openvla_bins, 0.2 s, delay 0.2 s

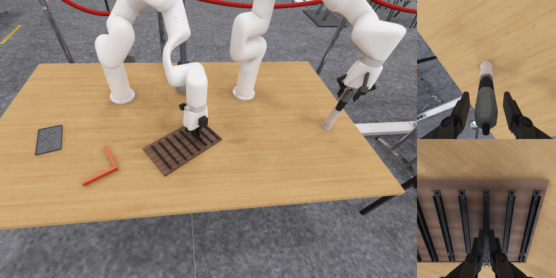R -56 -32 952, -6 64 77, 76 -47 45, 9. L 607 -195 926, -6 64 76, -94 -29 17, 56. Camera 1514, 6 -64 -77

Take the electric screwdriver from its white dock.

128 129 128 128 128 128 0 128 128 128 128 128 128 160
